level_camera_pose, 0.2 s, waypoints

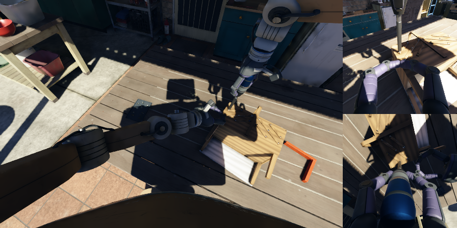R 262 403 386, 1 100 -1, -87 0 -50, 23, tips 0 -21 145, 0 18 145. L 211 500 359, 80 38 46, 50 0 -87, 0, tips 0 7 129, 0 -5 130. Base. Head 0 55. Camera 676, 0 82 57, 100 0 0
R566601346501600499413500450023t500500500i500500500 L553625340580538546550500413000t500500500i500500500 B500500500 E500500

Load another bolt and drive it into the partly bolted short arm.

R565600346501600499413500450008t500521491i500470485 Lt500497498i500504498
